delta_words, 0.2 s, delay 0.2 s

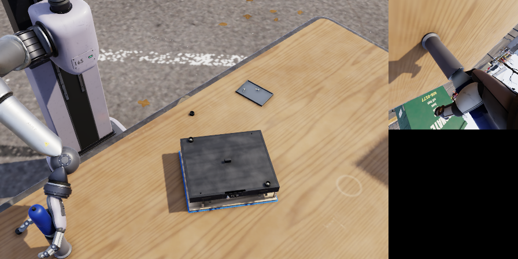R -371 905 412, -74 30 -60, 67 41 -62, 66, tips 13 0 104, 18 80 105, 4 79 105, -10 78 102. Base. Camera 1788, 1 77 64, 100 -1 0

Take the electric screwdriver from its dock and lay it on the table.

R right 19 up 15 away 17 tipnear 13 cw 3 tipright 5 close 5t500501501i500497500m500498500r500498499 B500500500
